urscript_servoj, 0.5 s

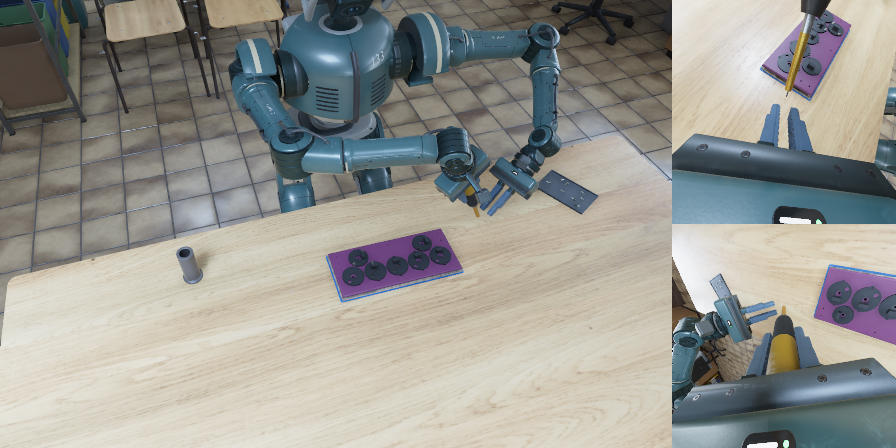R joints 95 -2 -85 70 -68 74 -129, 436 170 228, -17 45 -88, 29 -83 -48, 30. L joints 49 87 -69 113 127 -43 111, 397 278 93, 25 -70 -66, -94 -35 1, 13. Torso joints 329. Base. Camera 1074 -352 1031, -61 20 -77, 31 95 1
servoj([1.6624, -0.0269, -1.4786, 1.2141, -1.1924, 1.2966, -2.2594]) # right
rq_move(186) # right
servoj([0.8521, 1.5145, -1.2070, 1.9713, 2.2185, -0.7569, 1.9332]) # left
rq_move(225) # left
set_torso([0.329])
set_base([0.000, 0.000, 0.0000])

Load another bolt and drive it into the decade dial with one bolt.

servoj([1.7818, 0.0944, -1.5543, 1.3222, -1.1668, 1.4062, -1.9802]) # right
rq_move(255) # right
servoj([0.9067, 1.5192, -1.1607, 1.7908, 2.0840, -1.1296, 2.2628]) # left
rq_move(233) # left
